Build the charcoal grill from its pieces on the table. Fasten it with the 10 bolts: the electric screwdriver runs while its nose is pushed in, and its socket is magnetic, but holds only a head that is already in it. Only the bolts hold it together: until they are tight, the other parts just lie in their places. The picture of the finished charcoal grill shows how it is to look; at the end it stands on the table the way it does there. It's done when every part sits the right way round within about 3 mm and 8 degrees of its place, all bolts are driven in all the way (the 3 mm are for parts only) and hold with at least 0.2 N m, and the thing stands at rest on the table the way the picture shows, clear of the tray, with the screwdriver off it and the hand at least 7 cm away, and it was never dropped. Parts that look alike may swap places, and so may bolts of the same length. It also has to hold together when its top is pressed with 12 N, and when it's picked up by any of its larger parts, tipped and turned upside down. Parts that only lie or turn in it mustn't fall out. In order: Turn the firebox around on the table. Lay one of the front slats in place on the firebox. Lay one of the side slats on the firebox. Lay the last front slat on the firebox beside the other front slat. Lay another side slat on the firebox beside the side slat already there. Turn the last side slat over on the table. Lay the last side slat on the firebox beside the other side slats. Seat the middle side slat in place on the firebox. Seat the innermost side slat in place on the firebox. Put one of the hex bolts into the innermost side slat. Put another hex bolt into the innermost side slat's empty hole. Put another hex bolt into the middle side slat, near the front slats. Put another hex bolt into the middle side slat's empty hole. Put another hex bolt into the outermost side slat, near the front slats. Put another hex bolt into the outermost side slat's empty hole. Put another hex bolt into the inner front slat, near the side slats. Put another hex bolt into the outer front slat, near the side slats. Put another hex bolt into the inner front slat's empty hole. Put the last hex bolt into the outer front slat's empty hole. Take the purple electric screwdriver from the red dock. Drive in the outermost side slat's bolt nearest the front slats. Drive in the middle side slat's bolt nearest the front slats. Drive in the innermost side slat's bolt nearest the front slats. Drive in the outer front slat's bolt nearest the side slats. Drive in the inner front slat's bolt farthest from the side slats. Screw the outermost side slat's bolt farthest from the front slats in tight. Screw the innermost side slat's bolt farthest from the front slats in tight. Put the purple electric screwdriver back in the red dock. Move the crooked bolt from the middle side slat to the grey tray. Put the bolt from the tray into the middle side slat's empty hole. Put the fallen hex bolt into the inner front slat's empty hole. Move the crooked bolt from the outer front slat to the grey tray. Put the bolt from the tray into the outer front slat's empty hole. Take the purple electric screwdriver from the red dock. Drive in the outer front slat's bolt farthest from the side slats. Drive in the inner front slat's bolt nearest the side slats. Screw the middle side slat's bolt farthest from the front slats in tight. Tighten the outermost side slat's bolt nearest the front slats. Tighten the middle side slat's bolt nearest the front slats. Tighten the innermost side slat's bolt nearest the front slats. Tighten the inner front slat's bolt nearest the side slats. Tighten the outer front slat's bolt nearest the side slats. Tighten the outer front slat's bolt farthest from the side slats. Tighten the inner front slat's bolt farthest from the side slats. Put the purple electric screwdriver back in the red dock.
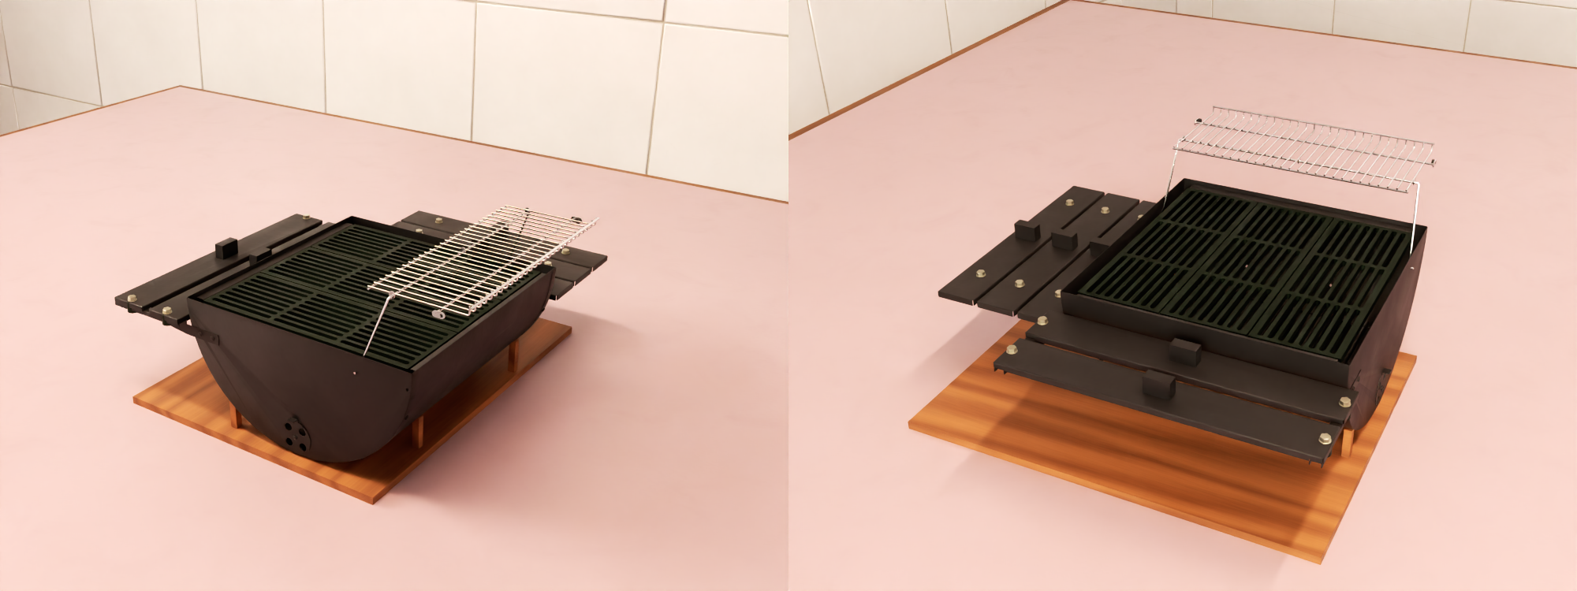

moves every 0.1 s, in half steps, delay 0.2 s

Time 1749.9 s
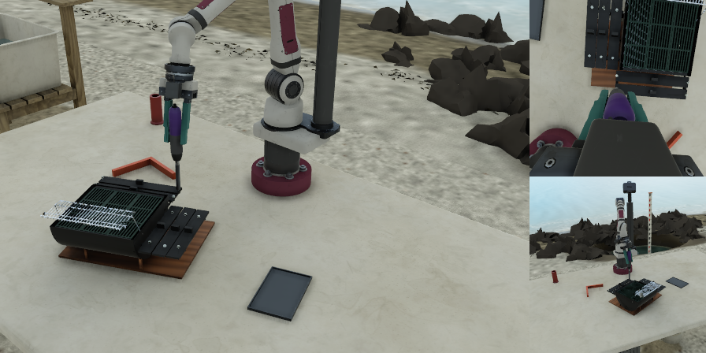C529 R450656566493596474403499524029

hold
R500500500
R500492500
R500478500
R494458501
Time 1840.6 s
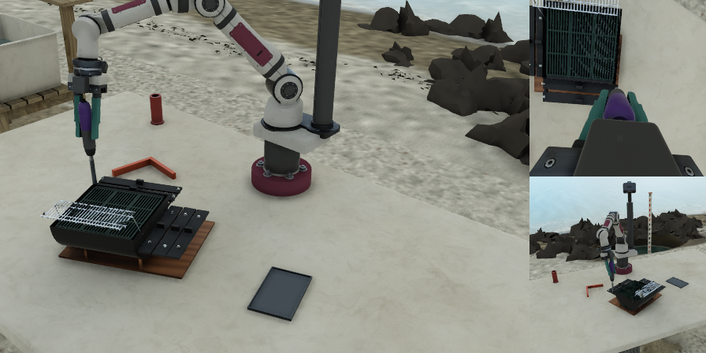C529 R398655570494596474403501524029

hold
hold
hold
R500500500
R500498500
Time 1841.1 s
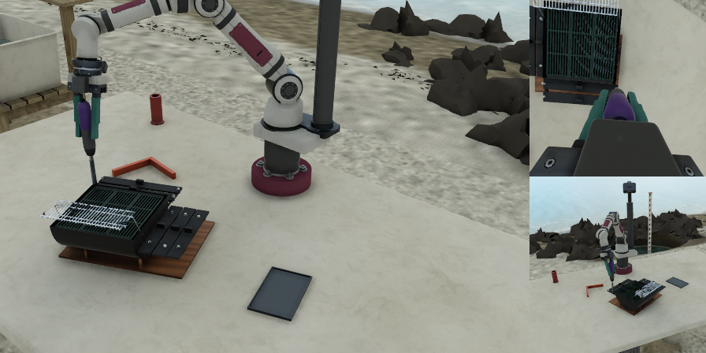C529 R398655570495596474403501524029

hold
R500496500
R500494500
R500494500
hold
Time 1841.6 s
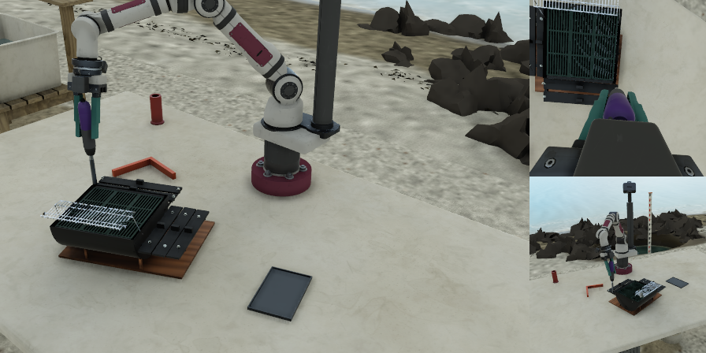C529 R398654570495596474403501524029

hold
hold
hold
hold
hold
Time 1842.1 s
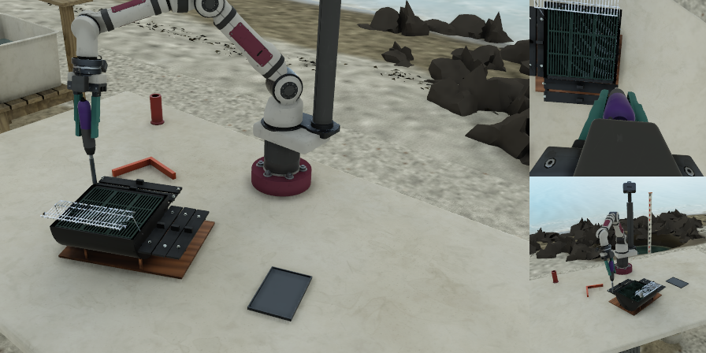C529 R398654570495596474403501524029

R500496500
R500486500
R499474502
R499460502
R499454502
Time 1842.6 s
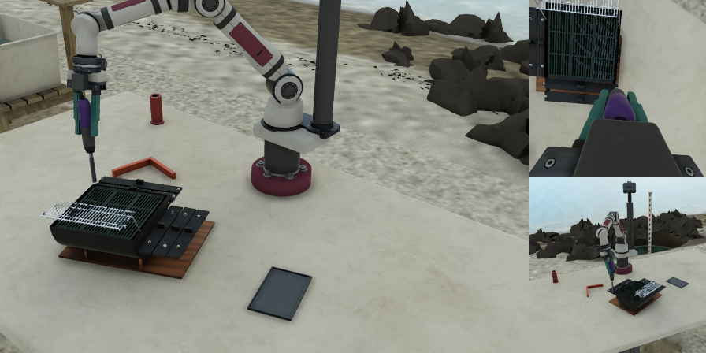C529 R397652570495596474403501524029

R500462503
R499474504
hold
R499496502
hold
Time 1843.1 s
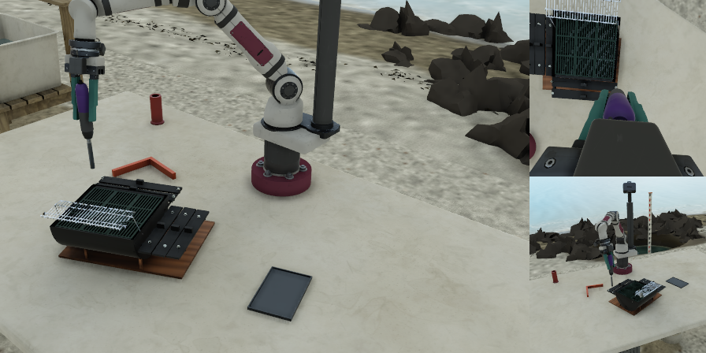C529 R397644571495596474403501524029

hold
R500498500503500500500
hold
R500498500500500500500
hold
hold
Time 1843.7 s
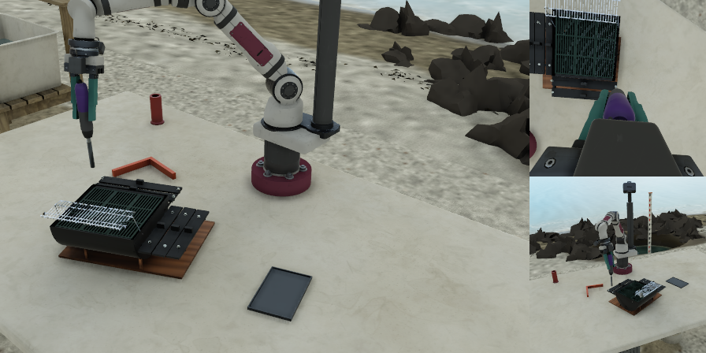C529 R397644571495597475403501524029

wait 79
R500500500
R500504500502500501500
R500508500
R501510498
R503514497
R504520495
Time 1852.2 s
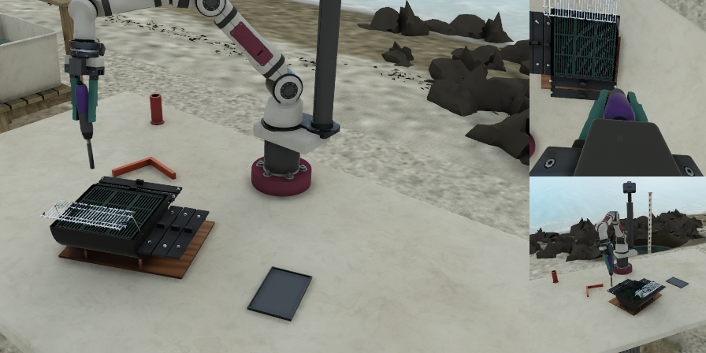C529 R397645571494597475403500524029

R503526497
R501528498
R502524501
R502516501
R500510500
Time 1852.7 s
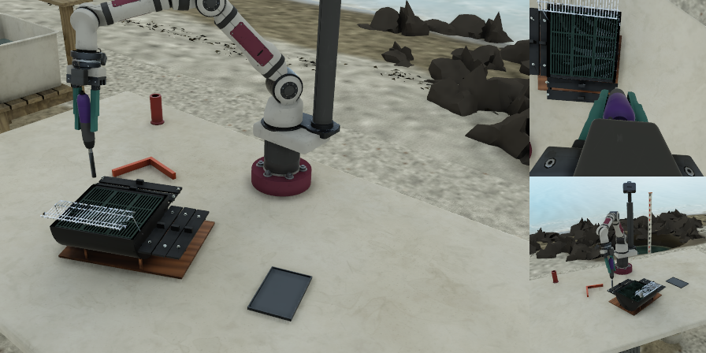C529 R398652570494597475403500524029

R500506500
hold
hold
hold
hold
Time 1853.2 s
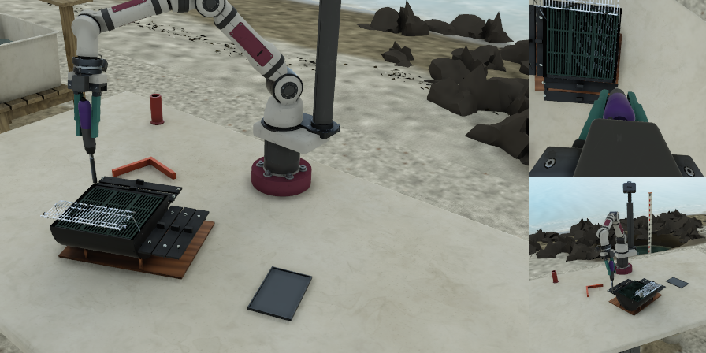C529 R398654570494597475403500524029

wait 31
R500502500
R500504500
R500506500
R500508500
R500508500
R502510501
hold
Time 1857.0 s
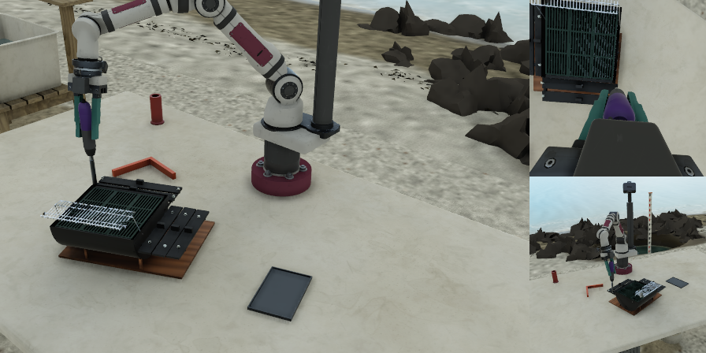C529 R398655570494597475403500524029

hold
hold
hold
hold
R504506501
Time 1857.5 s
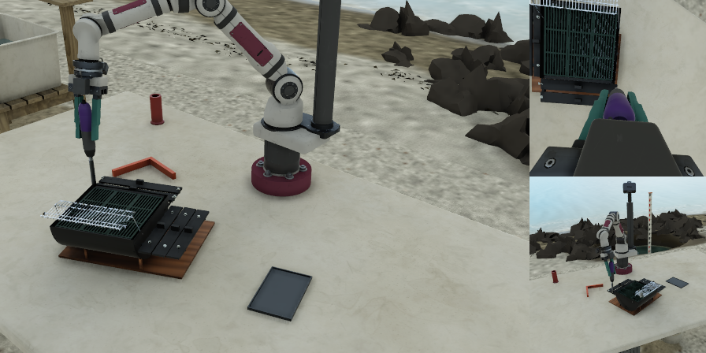C529 R397656570493596474403499524029

R506506502
hold
R505506504
hold
R503504503
